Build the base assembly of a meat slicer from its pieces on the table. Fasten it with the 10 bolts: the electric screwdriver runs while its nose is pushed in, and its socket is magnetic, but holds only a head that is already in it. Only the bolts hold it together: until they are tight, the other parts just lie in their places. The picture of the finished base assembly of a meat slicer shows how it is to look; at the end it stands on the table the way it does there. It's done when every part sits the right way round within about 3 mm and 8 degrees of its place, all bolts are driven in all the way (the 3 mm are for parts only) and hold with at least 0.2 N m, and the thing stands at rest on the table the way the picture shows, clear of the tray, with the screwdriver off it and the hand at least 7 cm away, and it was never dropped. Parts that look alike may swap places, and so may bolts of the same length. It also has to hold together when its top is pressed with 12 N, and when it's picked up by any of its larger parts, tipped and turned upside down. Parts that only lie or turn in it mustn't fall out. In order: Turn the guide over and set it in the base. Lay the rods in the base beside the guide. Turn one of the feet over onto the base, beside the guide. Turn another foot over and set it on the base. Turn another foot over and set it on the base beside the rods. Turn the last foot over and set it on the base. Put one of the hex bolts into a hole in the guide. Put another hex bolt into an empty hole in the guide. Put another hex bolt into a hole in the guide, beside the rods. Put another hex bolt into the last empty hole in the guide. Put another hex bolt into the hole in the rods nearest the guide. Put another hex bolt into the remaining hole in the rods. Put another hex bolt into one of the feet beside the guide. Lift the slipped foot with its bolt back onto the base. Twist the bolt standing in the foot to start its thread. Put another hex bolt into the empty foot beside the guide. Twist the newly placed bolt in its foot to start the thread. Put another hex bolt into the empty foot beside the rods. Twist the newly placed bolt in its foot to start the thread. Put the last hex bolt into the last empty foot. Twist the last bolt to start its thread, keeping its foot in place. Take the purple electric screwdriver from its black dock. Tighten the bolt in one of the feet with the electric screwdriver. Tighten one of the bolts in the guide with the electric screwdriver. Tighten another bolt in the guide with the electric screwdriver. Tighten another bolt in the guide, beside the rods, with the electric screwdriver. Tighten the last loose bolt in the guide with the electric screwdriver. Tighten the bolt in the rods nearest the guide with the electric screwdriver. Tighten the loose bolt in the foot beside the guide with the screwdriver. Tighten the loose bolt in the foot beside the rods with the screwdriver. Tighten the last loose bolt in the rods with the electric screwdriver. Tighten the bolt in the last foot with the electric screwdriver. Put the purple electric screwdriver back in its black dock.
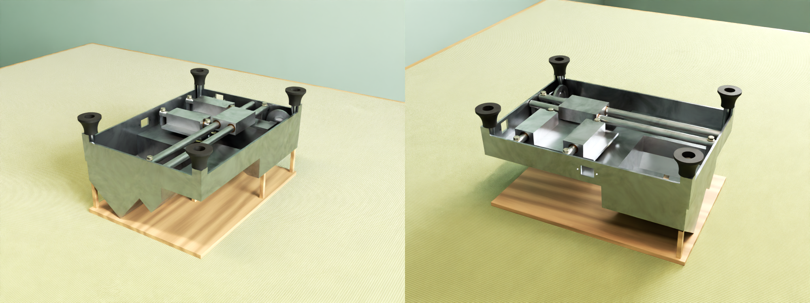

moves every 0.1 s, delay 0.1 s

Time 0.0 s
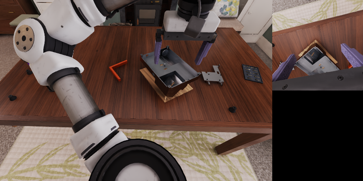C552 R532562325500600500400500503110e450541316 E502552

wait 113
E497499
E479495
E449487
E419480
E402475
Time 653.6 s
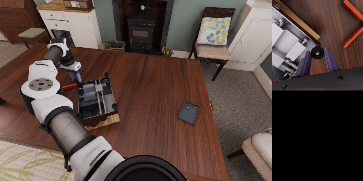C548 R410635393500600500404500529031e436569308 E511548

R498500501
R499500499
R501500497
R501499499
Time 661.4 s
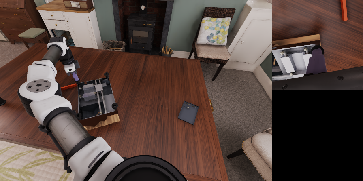C548 R410633393501600500480500598000e436569307 E511548

R499503500500554500500
R499503500500553500500
R499503500500553500500
R499503500500554500500
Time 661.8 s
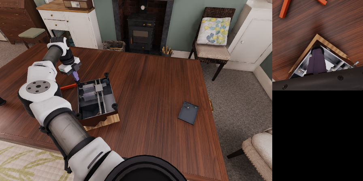C548 R410633393501600500555500583000e436570307 E511548

R499503501500554500500
R499503501500553500500
R500503500500553500500
R500503500500554500500
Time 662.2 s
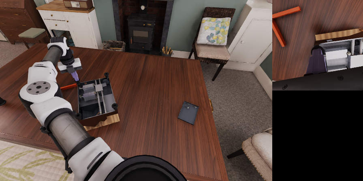C548 R410633394501600499598500520000e436571307 E511548

R499503500500554500500
R499503500500553500500
R499503500500553500500
R499503500500553500500
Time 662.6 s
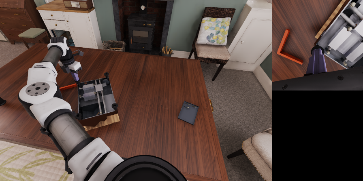C548 R410633394500600499584500445000e435572307 E511548

R499502500500553500500
R500502500500554500500
R500502500500554500500
R500502500500553500500
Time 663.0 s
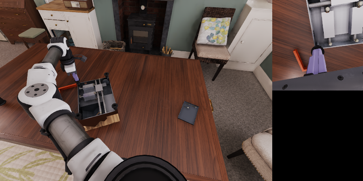C548 R410633394499600500520500402000e435572306 E511548

R500502500500553500500
R500502501500554500500
R500502501500554500500
R500502501499551500500
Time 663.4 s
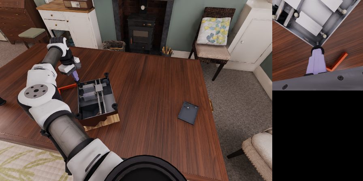C548 R411633394500600501445500416000e435573306 E511548

R500502500499540500500
R500502500500528500500
R500502500500515500500
hold
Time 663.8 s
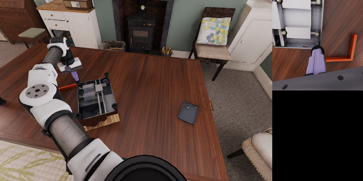C548 R411633393500600500415500448000e435573307 E511548

hold
hold
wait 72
R500499500
R502497500500499500514
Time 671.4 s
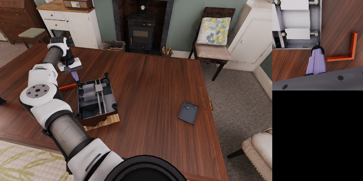C548 R411633393499600500415500448000e435573307 E511548

R509492499499494500513
R519490496498489499500
R533492493496482498500
R544496490495476497500
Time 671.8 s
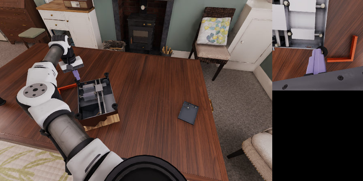C548 R416630392500600498421499438009e434571305 E511548

R551499489494473496500
R553500489494472495500
R555500490494471494500
R555500491495471493500
